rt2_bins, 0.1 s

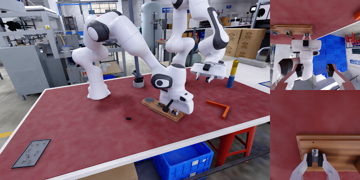R 515 63 33, 0 1 -100, -89 -46 0, 11. L 450 290 180, 41 -71 -57, 87 50 0, 49. Camera 1099 -320 519, -87 22 -44, 28 96 -6

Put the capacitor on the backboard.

0 128 128 127 128 128 128 255 128 128 128 128 128 128 98
